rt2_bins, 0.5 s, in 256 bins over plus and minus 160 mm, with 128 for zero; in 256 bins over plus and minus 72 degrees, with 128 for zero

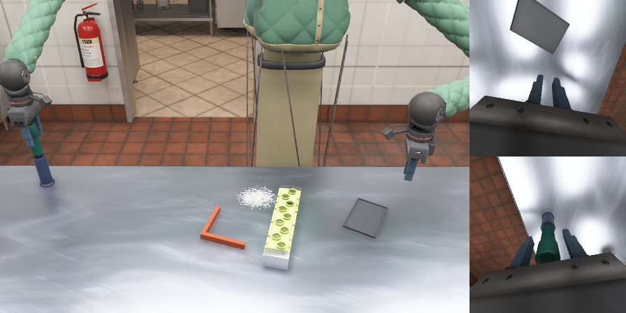R 487 -870 181, 1 3 -100, 100 0 1, 58. L 631 262 152, 1 0 -100, -97 26 -1, 19. Base. Camera 1618 -223 877, -83 -1 -56, -1 100 0

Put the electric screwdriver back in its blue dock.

0 117 129 191 128 128 128 121 128 128 128 128 128 128 210 128 128 128
